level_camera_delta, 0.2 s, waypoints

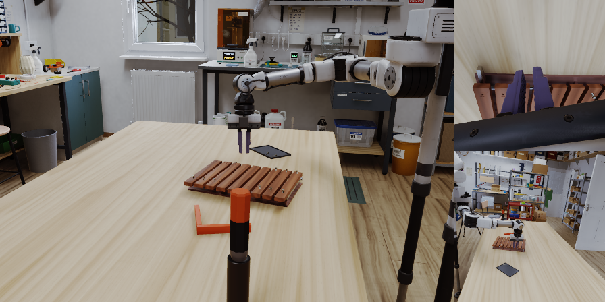R 65 421 1396, 2 98 -19, 100 -4 -7, 12. Base. Camera 494, 0 29 96, 100 -1 0

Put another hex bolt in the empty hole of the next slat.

R506501511507483500500 B500500500
